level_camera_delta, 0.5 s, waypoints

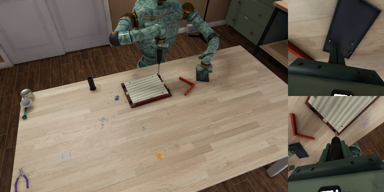R 96 823 1114, 0 100 0, -98 0 20, 33. L 430 1015 1093, 0 100 0, 100 0 -2, 2. Base. Camera 1030, -1 74 67, 100 1 0

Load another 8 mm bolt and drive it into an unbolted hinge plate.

R500499500500500500467 L498489500500498503498 B500500500
